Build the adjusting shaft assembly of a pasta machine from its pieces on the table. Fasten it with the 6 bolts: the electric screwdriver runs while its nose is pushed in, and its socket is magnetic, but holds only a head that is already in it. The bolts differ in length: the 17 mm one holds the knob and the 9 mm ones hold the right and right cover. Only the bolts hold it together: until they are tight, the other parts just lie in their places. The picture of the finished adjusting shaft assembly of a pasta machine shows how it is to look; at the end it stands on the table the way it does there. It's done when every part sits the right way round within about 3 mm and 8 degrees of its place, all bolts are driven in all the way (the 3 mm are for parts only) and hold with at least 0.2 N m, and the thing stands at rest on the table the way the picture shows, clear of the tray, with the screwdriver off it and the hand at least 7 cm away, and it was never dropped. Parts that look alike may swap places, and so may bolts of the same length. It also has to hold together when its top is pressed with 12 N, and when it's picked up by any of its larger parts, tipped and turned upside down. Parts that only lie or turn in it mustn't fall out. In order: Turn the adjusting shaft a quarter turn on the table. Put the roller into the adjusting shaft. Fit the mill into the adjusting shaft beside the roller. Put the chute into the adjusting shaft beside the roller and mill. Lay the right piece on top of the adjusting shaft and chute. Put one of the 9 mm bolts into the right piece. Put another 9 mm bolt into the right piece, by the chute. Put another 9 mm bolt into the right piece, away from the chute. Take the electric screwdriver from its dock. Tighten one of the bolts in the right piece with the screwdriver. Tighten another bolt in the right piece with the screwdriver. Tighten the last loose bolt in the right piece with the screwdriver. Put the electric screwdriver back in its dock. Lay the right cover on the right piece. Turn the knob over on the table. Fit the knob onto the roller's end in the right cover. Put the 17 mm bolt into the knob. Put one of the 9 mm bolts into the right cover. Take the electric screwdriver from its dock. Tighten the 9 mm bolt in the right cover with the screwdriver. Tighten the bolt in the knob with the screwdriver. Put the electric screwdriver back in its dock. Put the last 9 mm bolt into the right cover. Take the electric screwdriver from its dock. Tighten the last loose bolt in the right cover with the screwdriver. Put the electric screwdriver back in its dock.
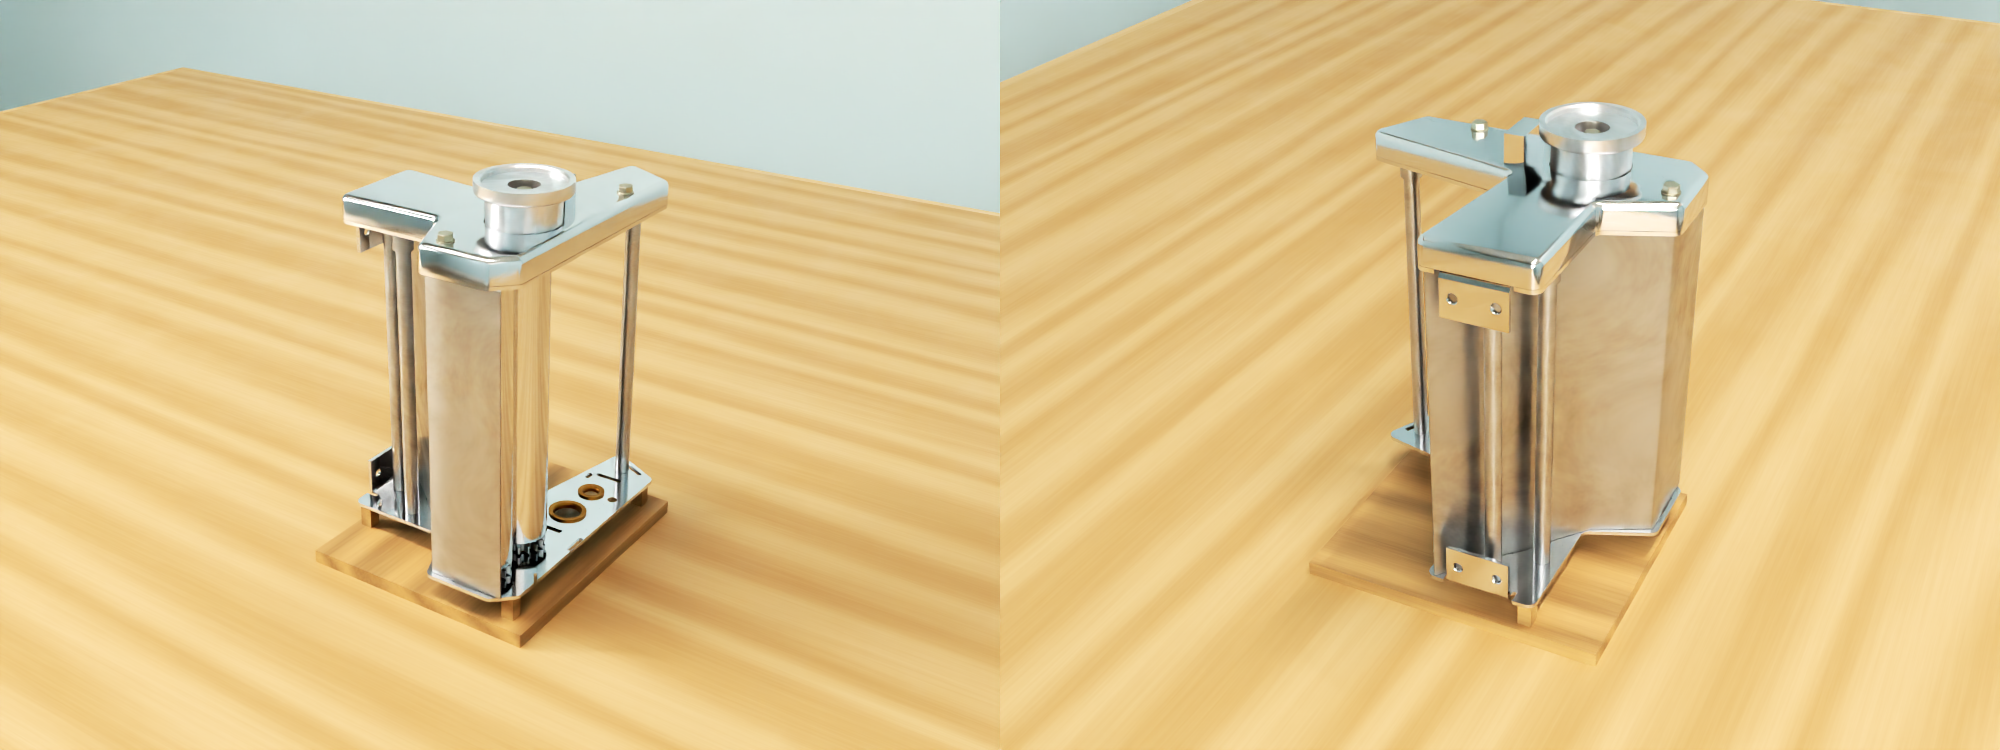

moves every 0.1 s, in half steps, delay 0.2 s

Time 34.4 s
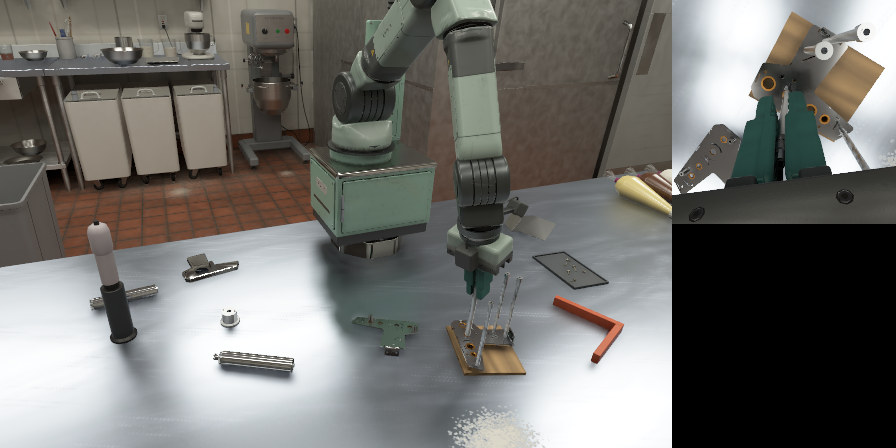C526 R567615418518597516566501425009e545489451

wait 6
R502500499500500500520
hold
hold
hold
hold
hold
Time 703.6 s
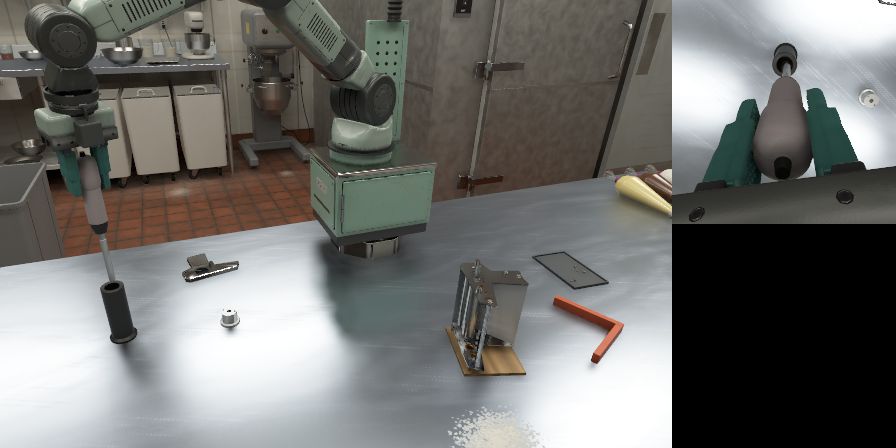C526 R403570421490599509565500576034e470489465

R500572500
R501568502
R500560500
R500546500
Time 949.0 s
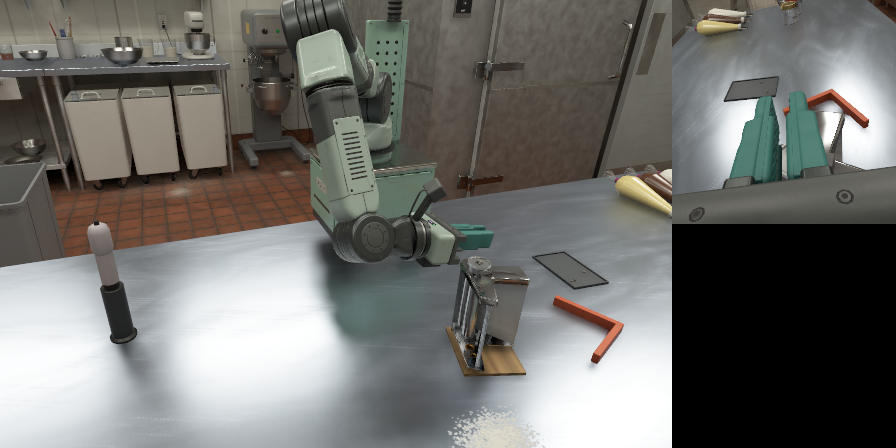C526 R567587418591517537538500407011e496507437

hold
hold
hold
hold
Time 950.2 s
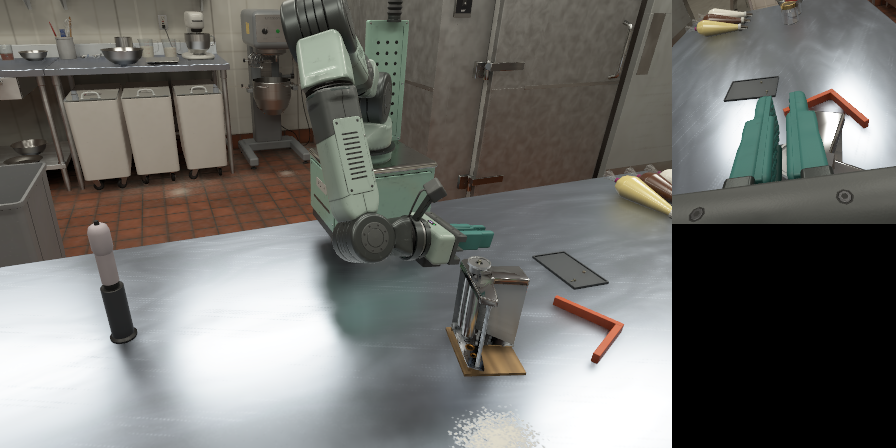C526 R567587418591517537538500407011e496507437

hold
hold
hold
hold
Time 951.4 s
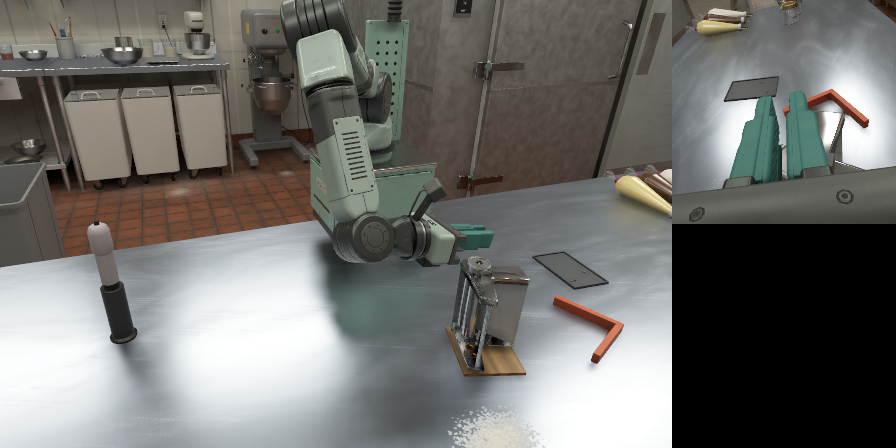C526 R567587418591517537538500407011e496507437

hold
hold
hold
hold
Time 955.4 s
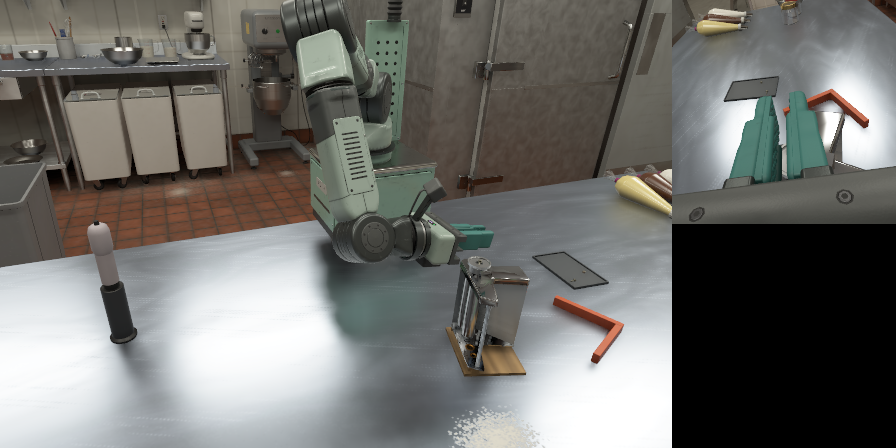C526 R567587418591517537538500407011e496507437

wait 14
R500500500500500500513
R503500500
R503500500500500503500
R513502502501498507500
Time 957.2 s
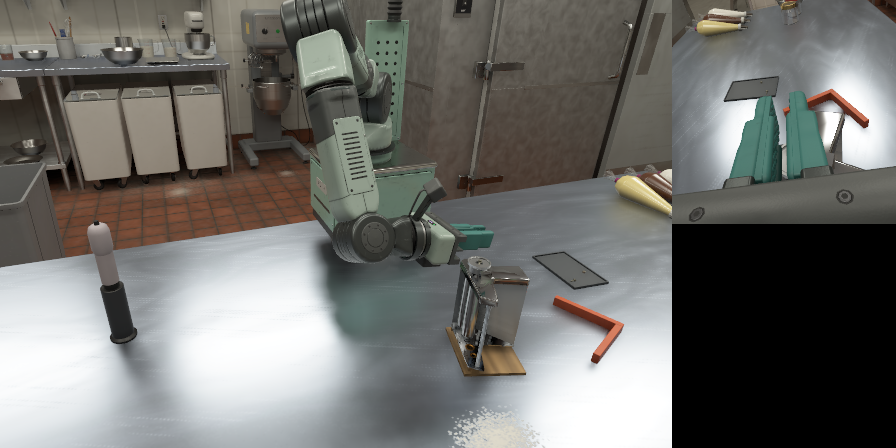C526 R567587418591517537538500407011e496507437

R525504505499496511500
R541506508498496520500
R552506511499494527500
R563506515497492531500
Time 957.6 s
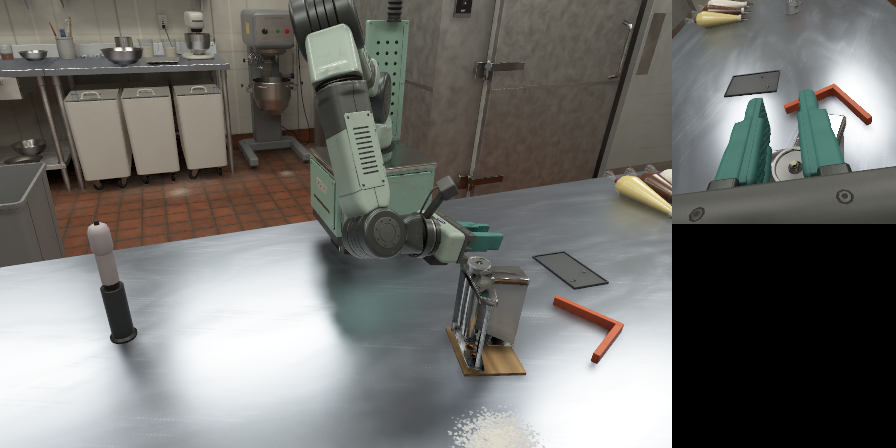C526 R570587419589523539539502408024e499506437

R568508516497494534500
R575512518496494535500
R575518520494494536500
R572524523494496536500
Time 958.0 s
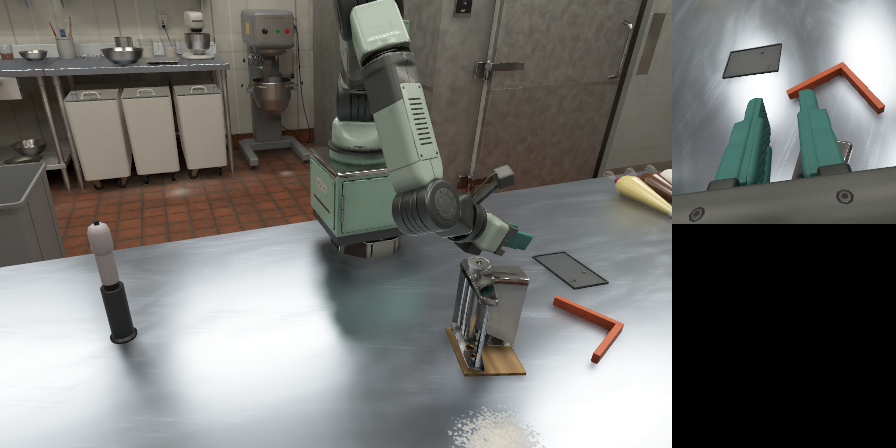C526 R584589422579544542542511410024e513498440

R573534527494496536500
R568542531493498535500
R568548537490498535500
R568548540489498533500
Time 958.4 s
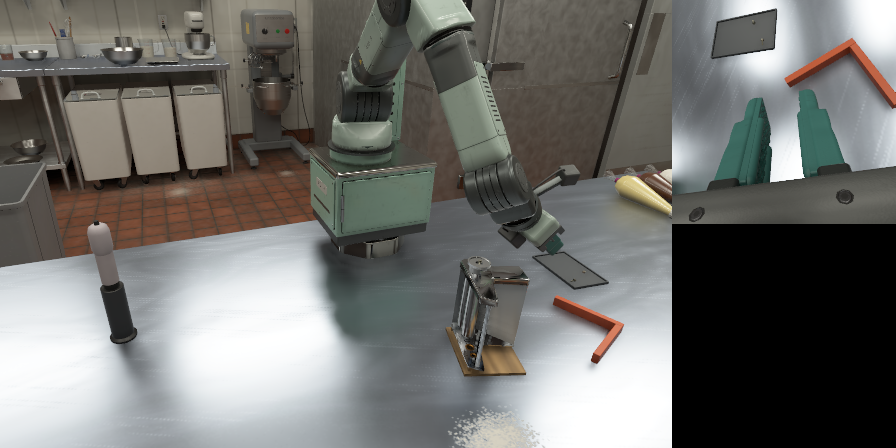C526 R600595428562565543542518411024e532493444

R566548541487500534500
R562548542487502532500
R563548546486502530500
R561550548485502529500
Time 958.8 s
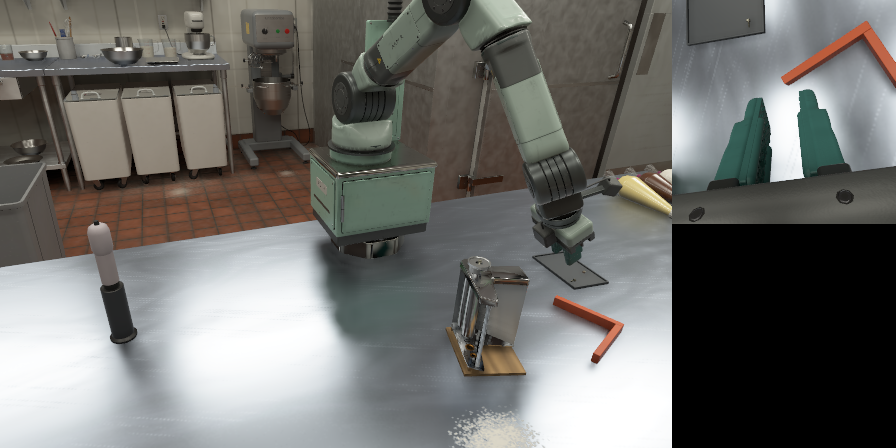C526 R614606436543582537537521410024e552493450

R561548550484502527500
R558550553484502527500
R558550559484502524500
R550548559481504521500
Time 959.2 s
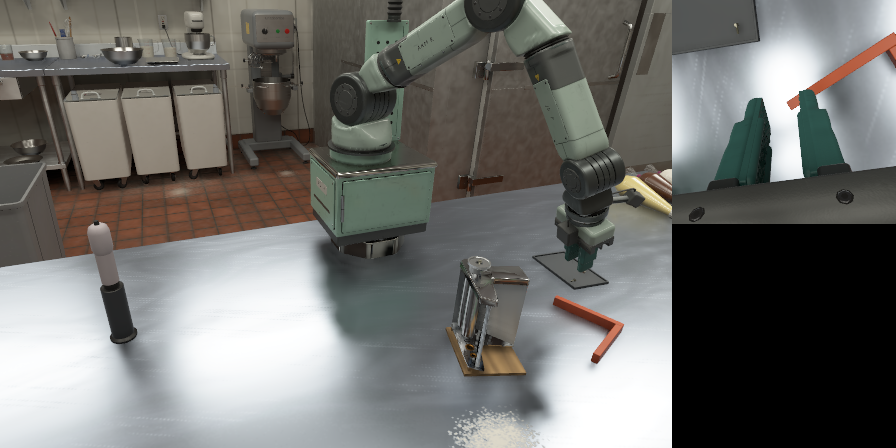C526 R627617447525593527532519407024e572497462

R549550564478504521500
R543548560480504520500
R537544563480502517500
R531538555482502513500
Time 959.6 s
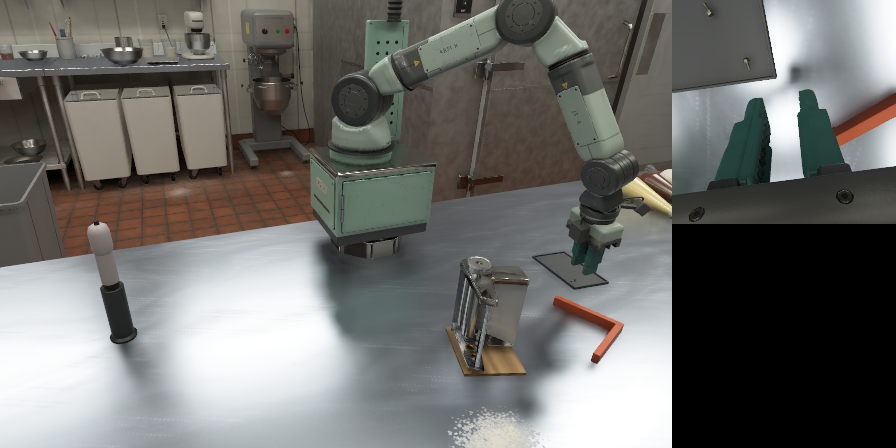C526 R638627460509599513527510404024e591504481

R521528540487502509500
R514518525491502508500
R510510515
hold
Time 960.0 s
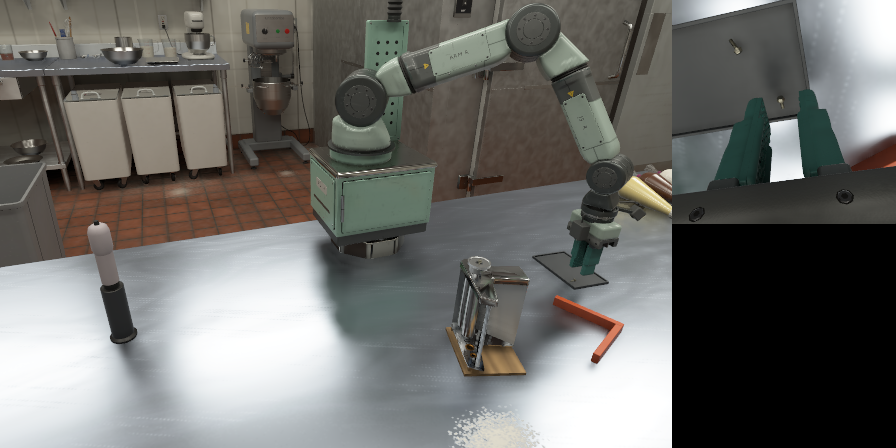C526 R644635470500600501525501403024e601512499

hold
hold
R500500500
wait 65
R500500500500500500487
R500504500
R502508499
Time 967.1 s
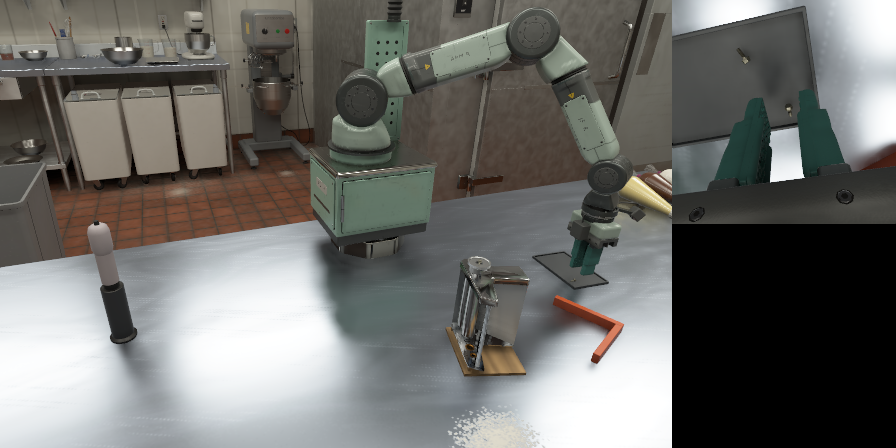C526 R645636471499600500525501403024e603514502

R502514499
R502518499
R500520500
R500518500
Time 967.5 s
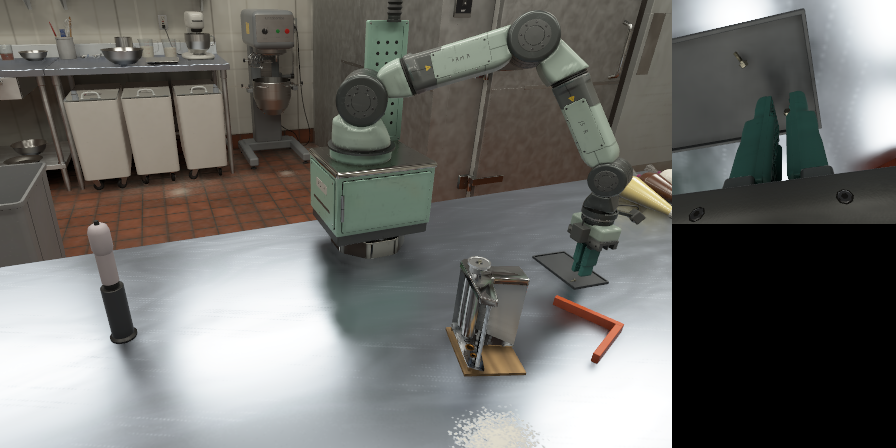C526 R645638471499600500525501403011e603516502

R500514500
R502510499
hold
hold
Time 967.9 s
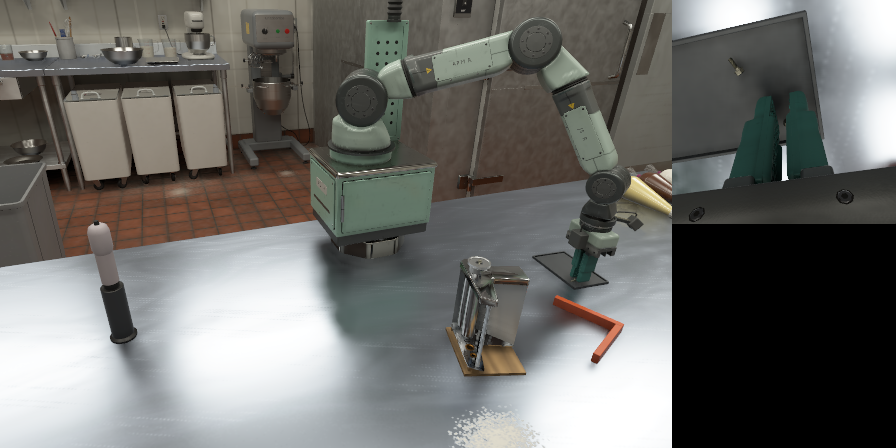C526 R645641471499600500525501403011e604518501

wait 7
R499502498
R497504500
R498504501
R500504500
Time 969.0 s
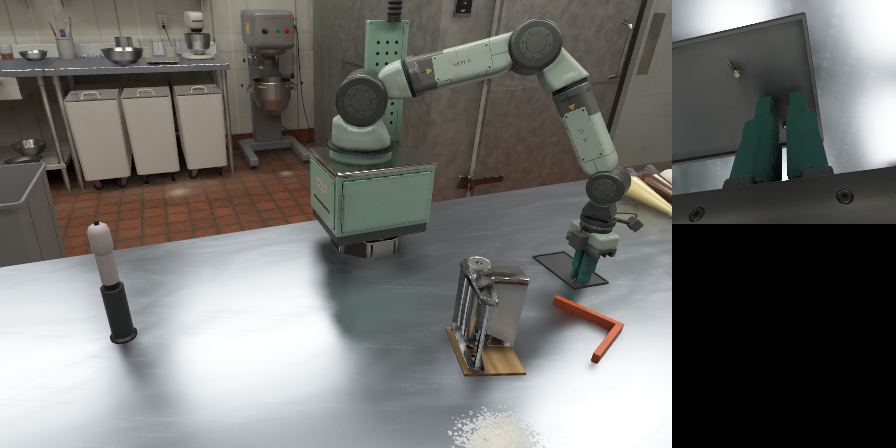C526 R645642471499600500525501403011e604519501

hold
R502502499
R502504499
R500500500
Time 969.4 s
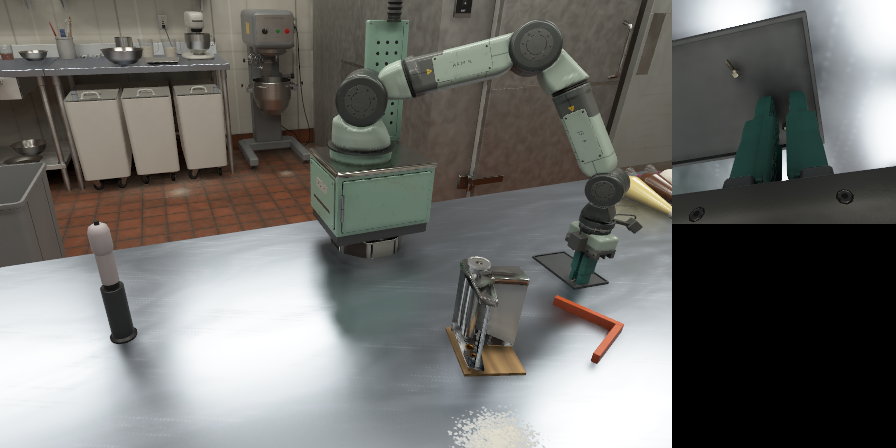C526 R645643471499600500525501403011e604520500

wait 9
R500500500500500500489
hold
hold
hold
hold
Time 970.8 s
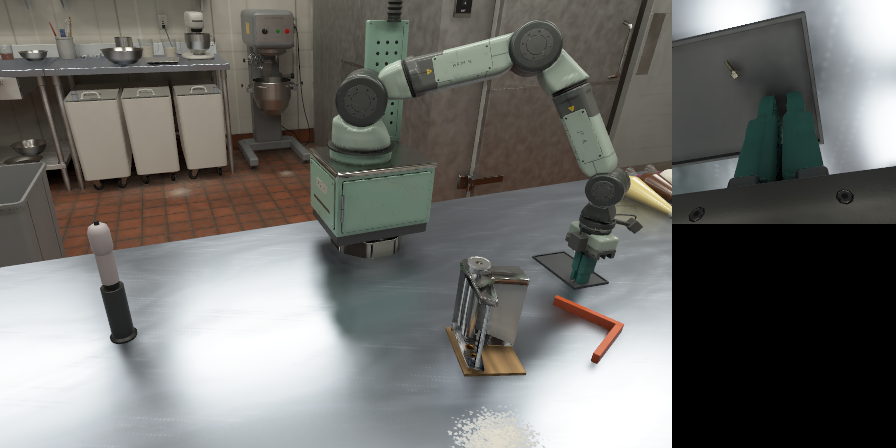C526 R645642471499600500525501403006e604520500

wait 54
R500498500
R500496500
R499486496
R495474491502500499500
R486458478506500495500
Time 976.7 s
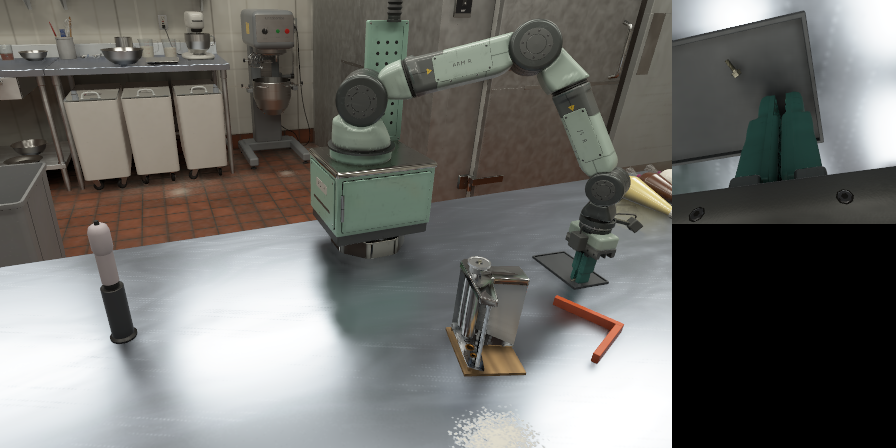C526 R645642471499600500525501403006e604519500

R477448464511500491500
R466444450514500488500
R456444443517500486500
R451444436518500484500
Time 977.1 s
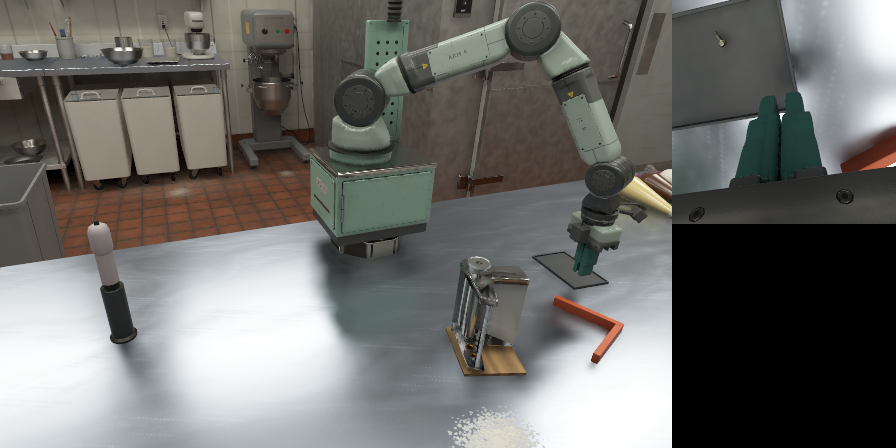C526 R642632465504600505525504403006e600511495

R451446436517498483500
R450446438516500481500
R445446439514500480500
R444450443515500477500
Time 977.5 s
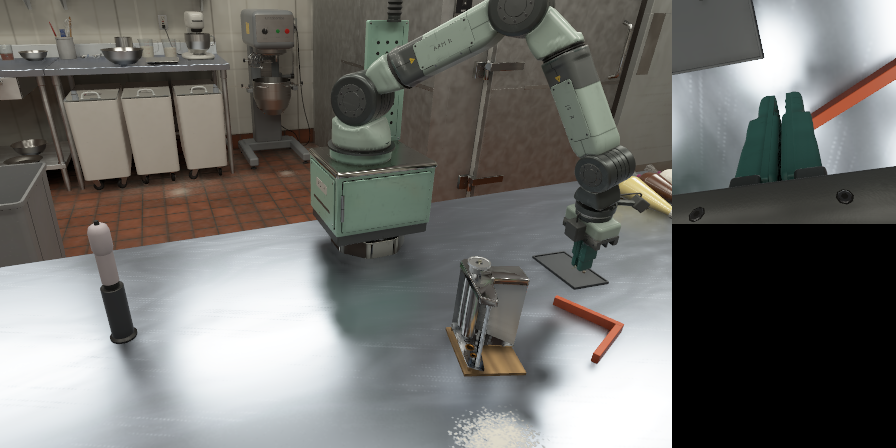C526 R631621451516597518527513404006e586500476

R442452444515500477500
R438450442513502476500
R437450444512502474500
R433450449511502473500
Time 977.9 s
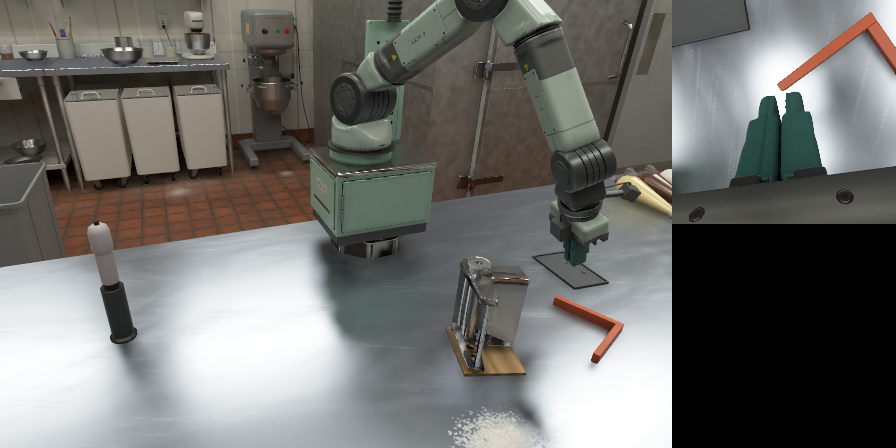C526 R619609439532591527529518406006e567493461

R434450456508502472500
R428450456508504469500
R427452457507504468500
R425458458506504466500
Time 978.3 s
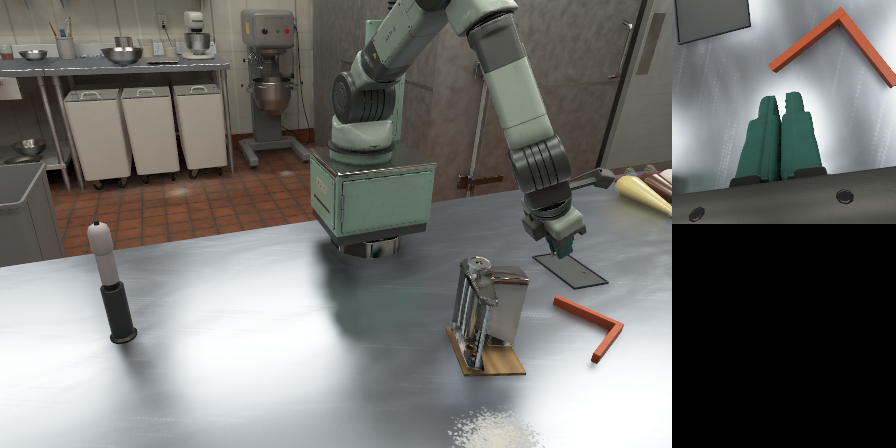C526 R605598428551580532531518407006e547489452

R424462460504506465500
R422476464504508465500
R415486467503508466500
R413496472501508465500
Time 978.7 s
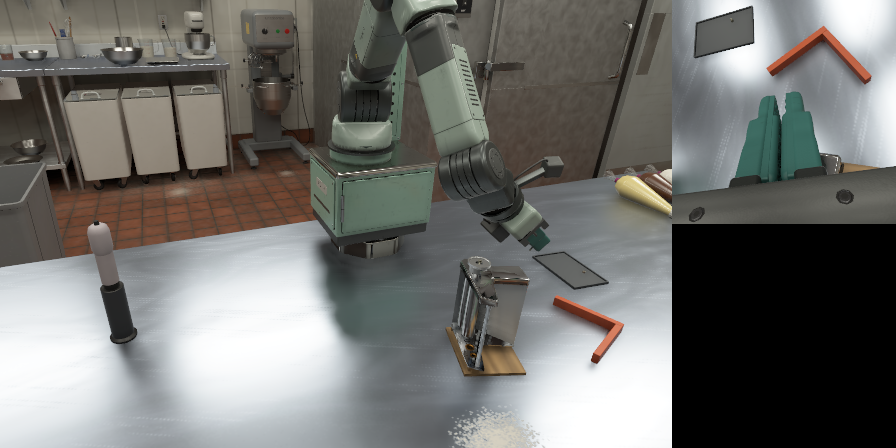C526 R589589419571563532531514406006e527488447

R411504473500510463500
R417510476499510464500
R422512482498510467500
R434512488498510473500
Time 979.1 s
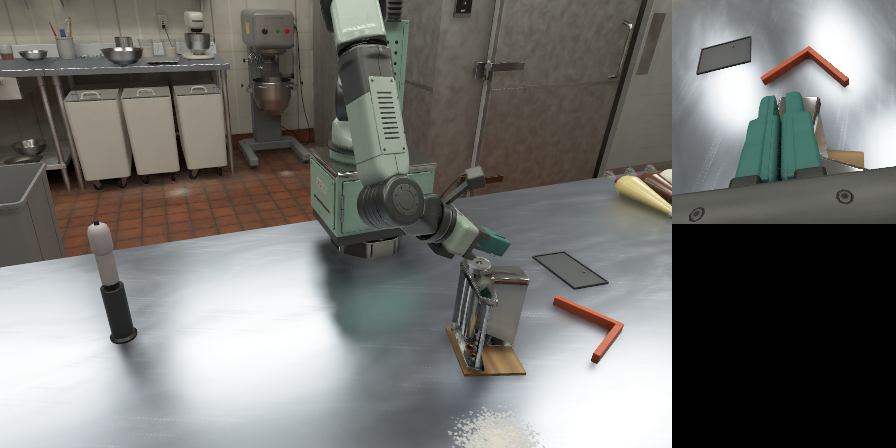C526 R570589413587542527527506404006e508496442

R451510492499508480500
R471506496500504487500
R486504499499502493500
R496502501
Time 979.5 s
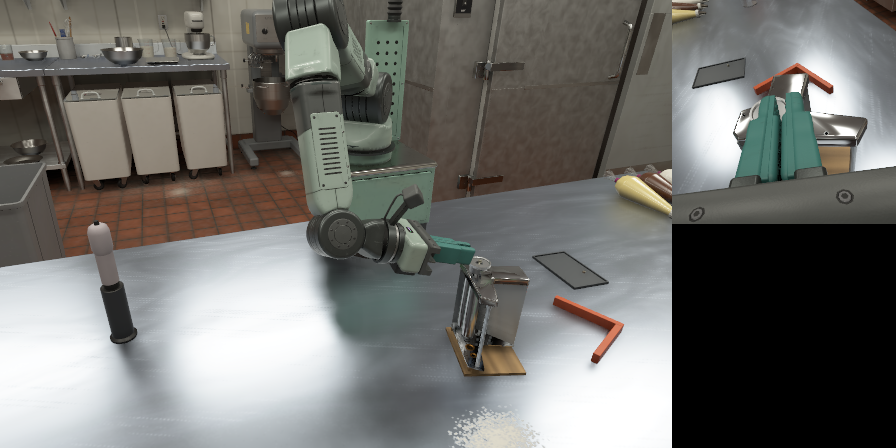C526 R557591411595525521521501402006e493505439

hold
hold
hold
hold
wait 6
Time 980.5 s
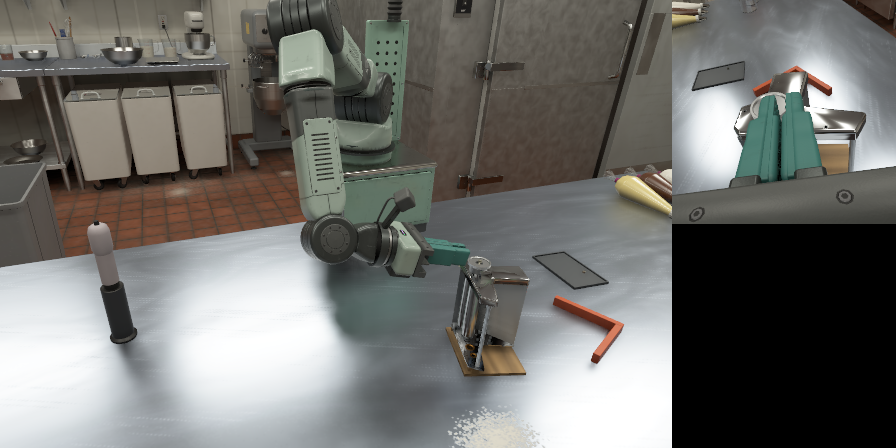C526 R556591411595523520521500402006e491507439

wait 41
R505502496
R508504491
R515506484
R520510478
R523514475
R522516476
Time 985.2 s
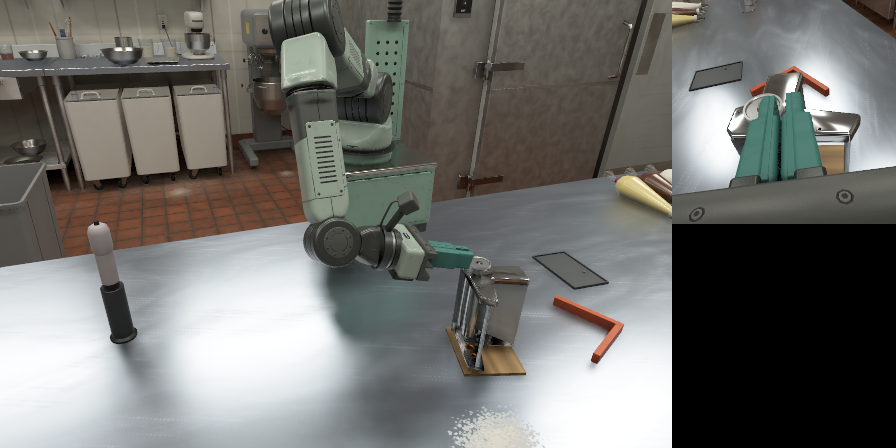C526 R558592409595523520521500402006e492509438

R517516483
R509512489
R503508495
R500506497
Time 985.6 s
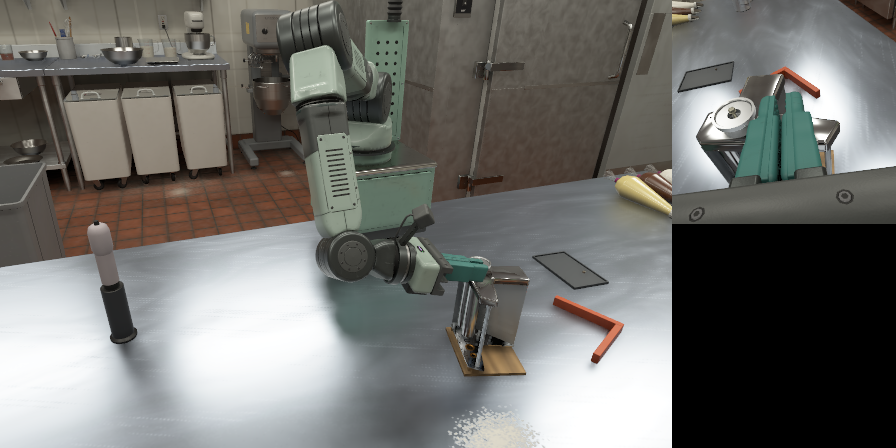C526 R562595404595523521521500402006e495513435

hold
R500500500
hold
hold
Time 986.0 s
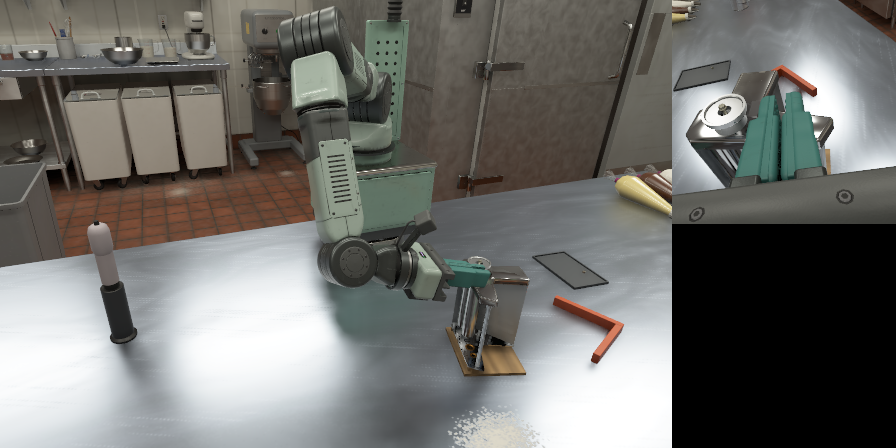C526 R563597403595523520521500402006e495515434

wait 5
R500502500
R502504499
R502504499
R500504500
R500504500
R500500500
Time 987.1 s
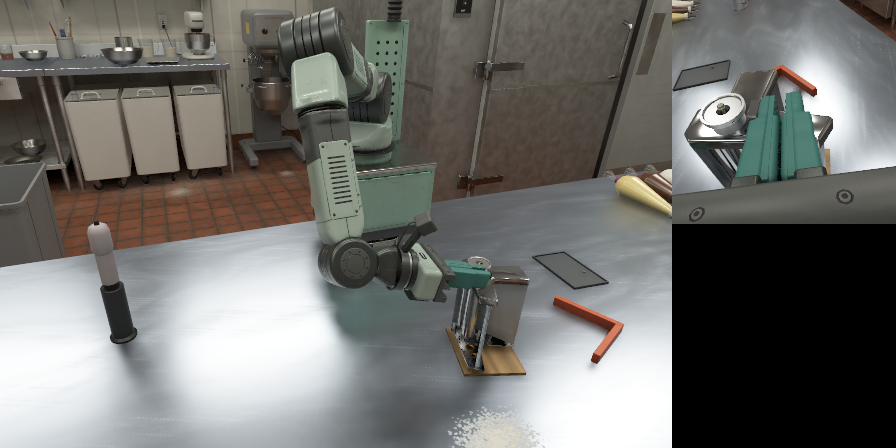C526 R563597403595523520521500402006e495515434

hold
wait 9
R500500503
R501502504
R500502503
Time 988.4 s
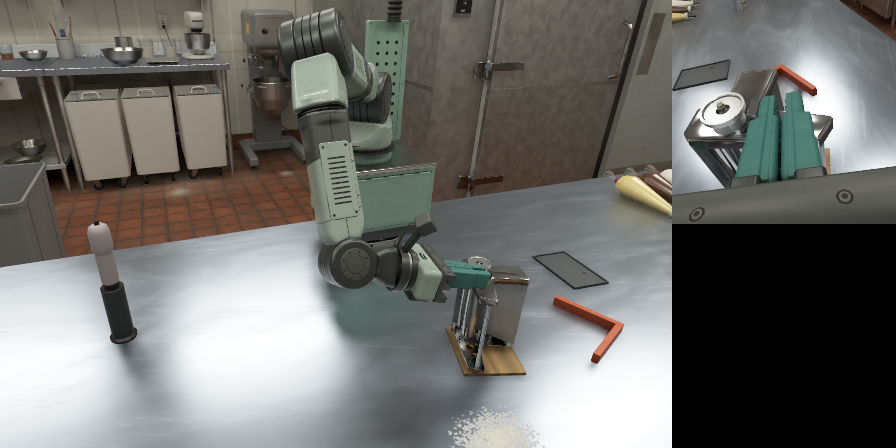C526 R563597403595523520521500402006e495515434

R500502503
hold
R501504502
R501502502
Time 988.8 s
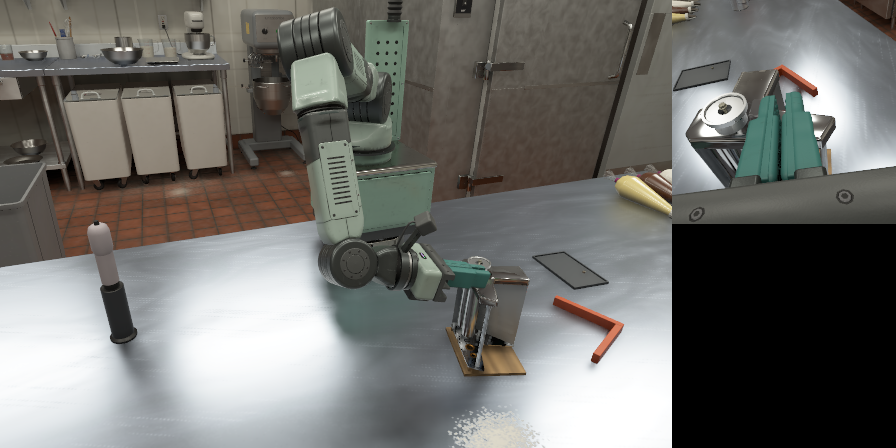C526 R563597404595523520521500402006e495515434

hold
R504502502
hold
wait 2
R500502500
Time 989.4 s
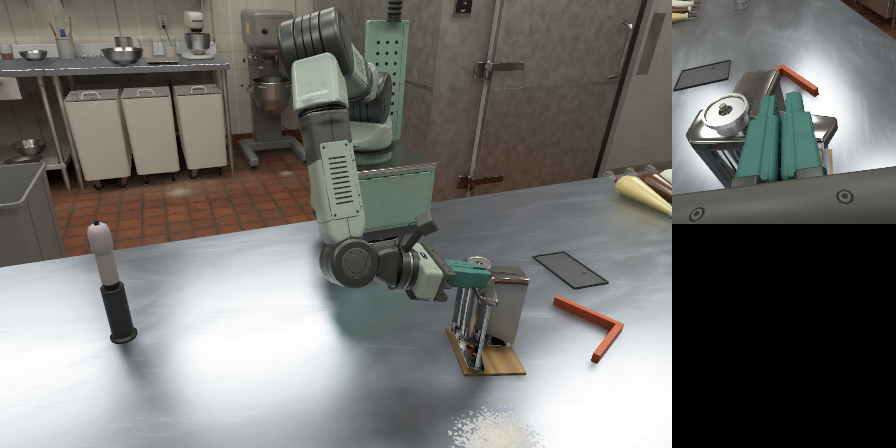C526 R564598404595523520521500402006e495515434

hold
hold
R499502498
hold
hold
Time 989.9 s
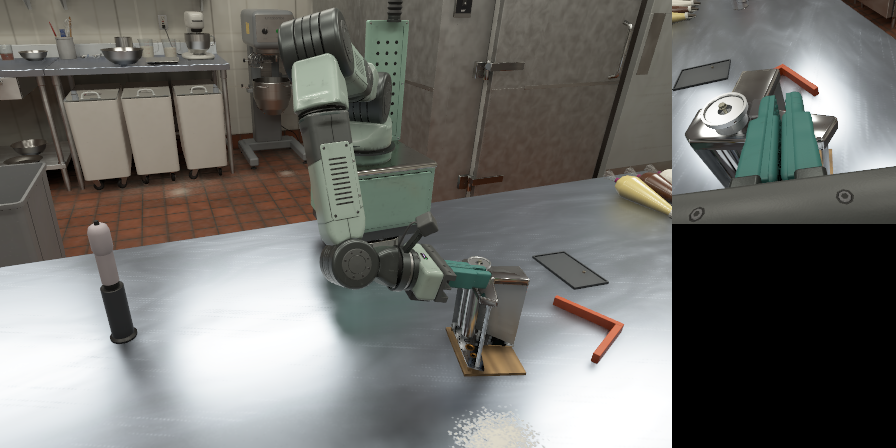C526 R564598404595523520521500402006e495515434

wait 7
R500502503
hold
R500504500
R500504500
R500504500
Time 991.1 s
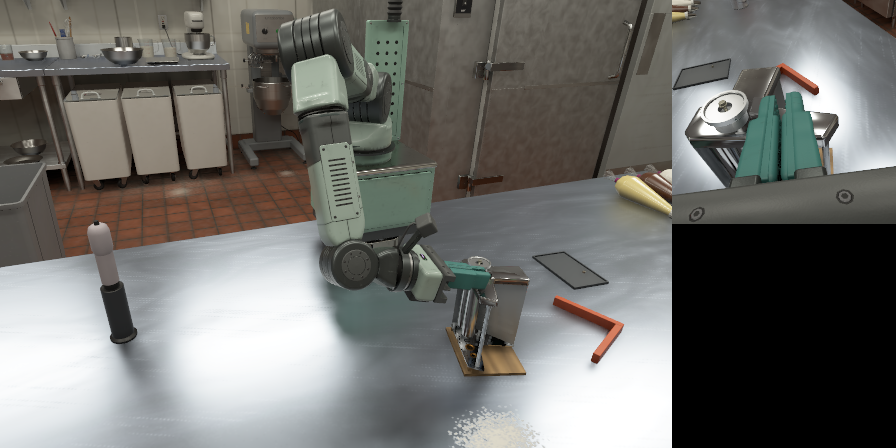C526 R563598404595523520521500402006e495515434

hold
hold
R498502501
hold
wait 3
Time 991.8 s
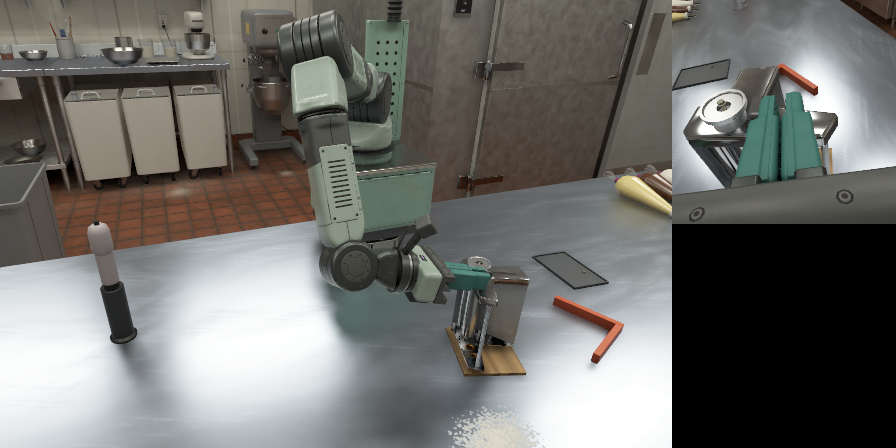C526 R564599404595523520521500402006e495516434

hold
hold
hold
hold
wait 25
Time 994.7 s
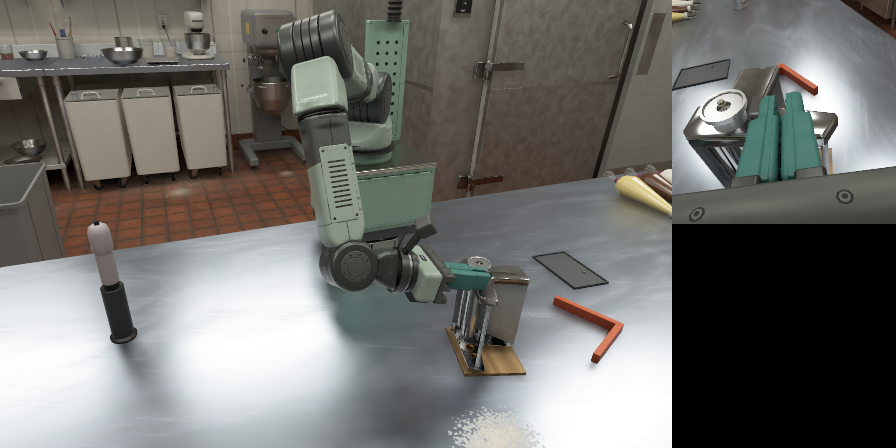C526 R564599404595523520521500402006e495516434

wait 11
R500502500500500503514
R500502500500500503506
hold
R498502501500500500500
hold
R500496500
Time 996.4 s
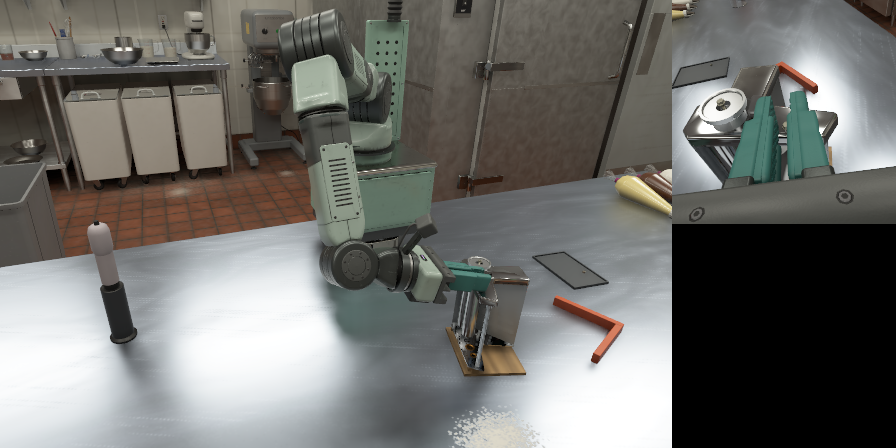C526 R563599404595524520521500402012e495515434

R500490500
R501480502
R502472499
R502470499
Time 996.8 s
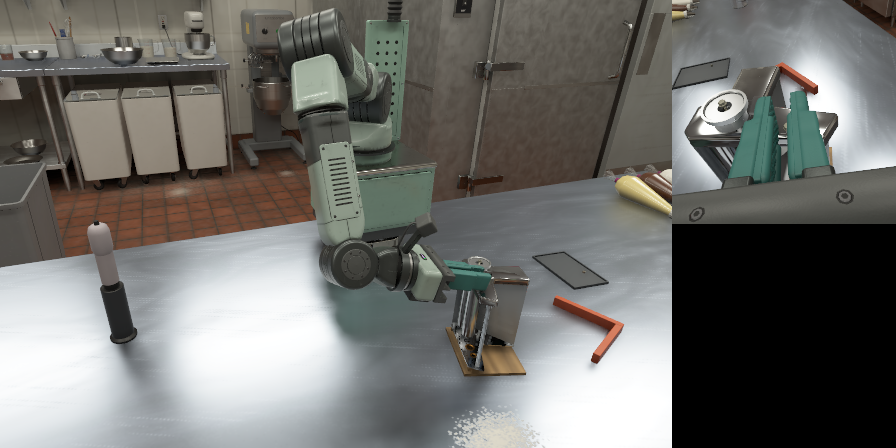C526 R563598404595524520521500402012e495515434

R500474500
R500478500
R500484500
R500490500
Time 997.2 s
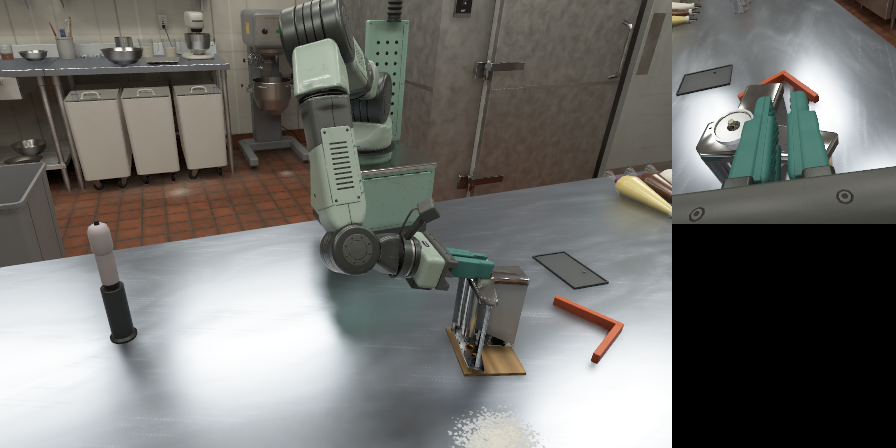C526 R564592404595524520521500402012e495510436

hold
hold
hold
hold
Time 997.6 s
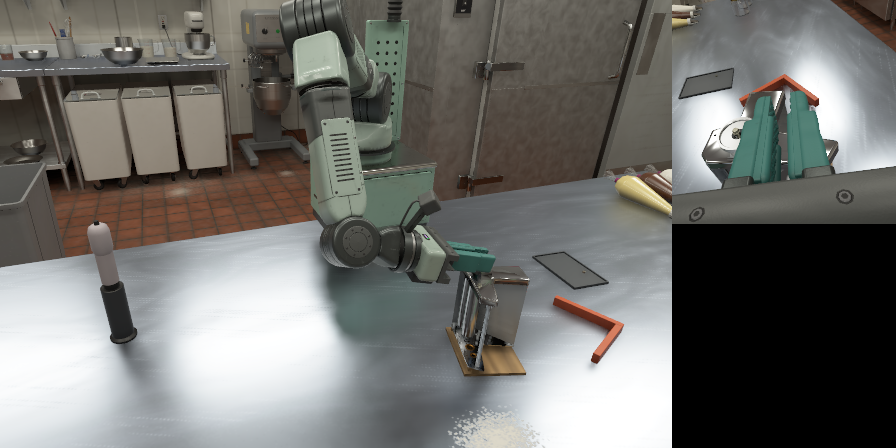C526 R564590404595524520521500402012e495508437

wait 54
R500500500500500500540
R497500500500500500540
R489498499501502502540
R473496496504504505537
R455496493505506509500
R433494492508508512500
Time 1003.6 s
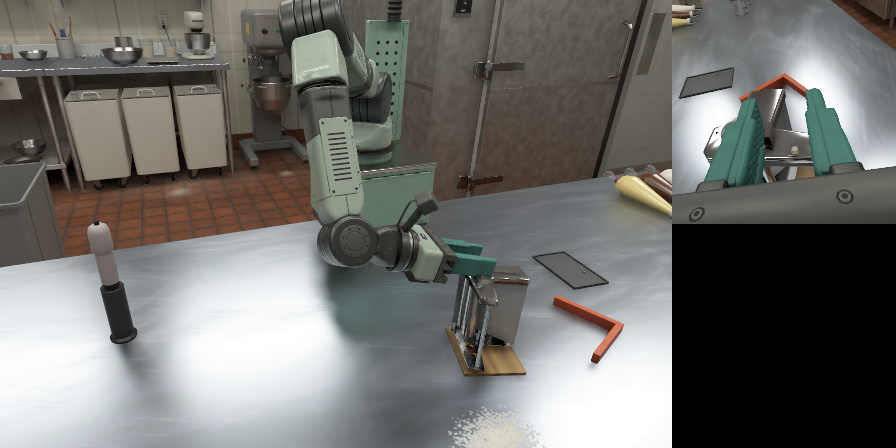C526 R562590404595524519520501402040e495508437

R417492492510510515500
R407492492510514518500
R407492495510514518500
R403492501511514519500
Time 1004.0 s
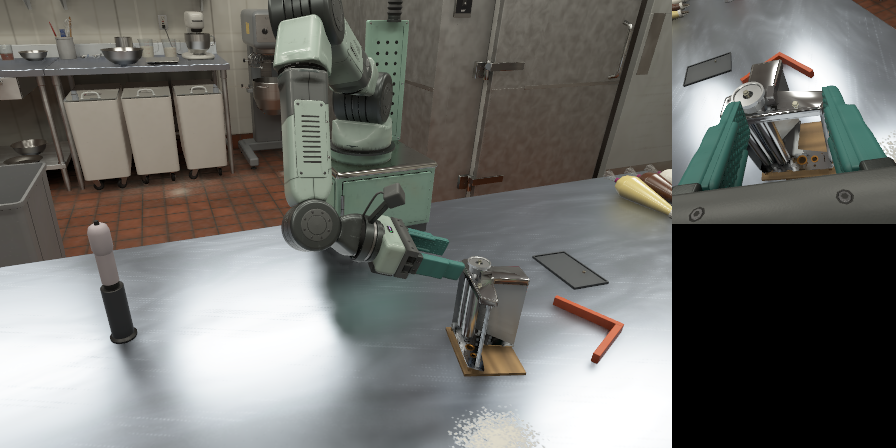C526 R546588402593533514512508401056e491504441

R402492502511514519500
R399492502510516521500
R399494502510516521500
R400494503510516521500
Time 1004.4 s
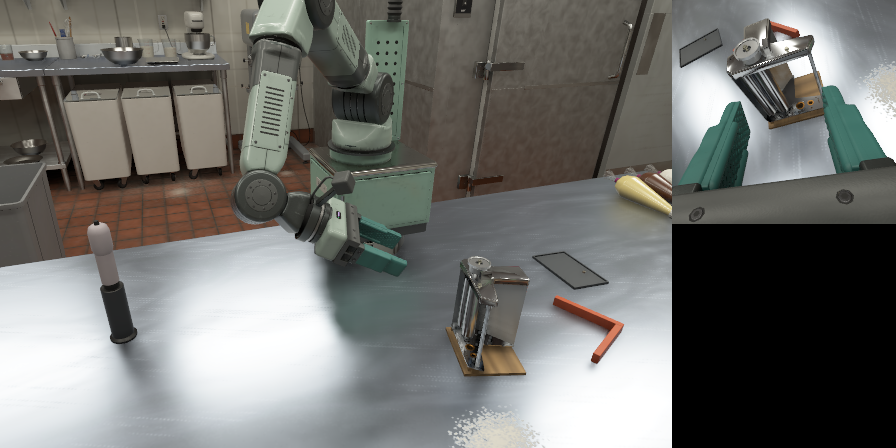C526 R525587402589545507499517401056e487497447

R402494505511516519500
R399494507510518521500
R397494509510518521500
R400490509510518521500
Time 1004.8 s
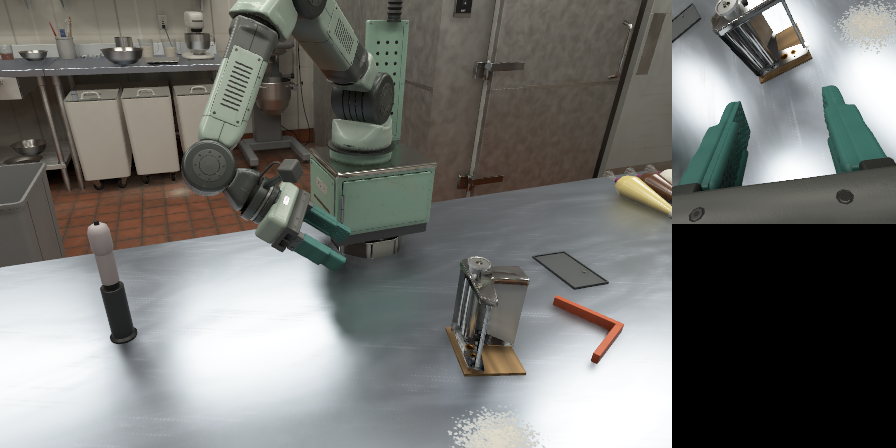C526 R503585403582558500484523404056e484493452

R401490510508518522500
R405490512508518522500
R402488515508520522500
R402488515508520522500
